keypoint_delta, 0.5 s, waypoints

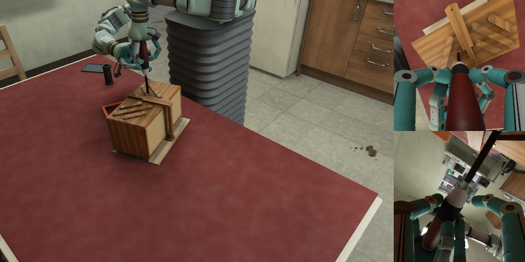R -196 535 1111, 80 11 -59, 60 0 80, 48, tips 0 -37 146, 26 15 145, -25 15 144. L -199 519 1099, -1 100 -4, -28 -5 -96, 26, tips 0 23 132, 18 -10 131, -18 -9 132. Base. Camera 835, 0 61 79, 100 1 0

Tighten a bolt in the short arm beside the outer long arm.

R502501499530500540472499463t500529489i467481482m531481483 L500499500504501514496499485t500485490i480511485m517510487 B500500500
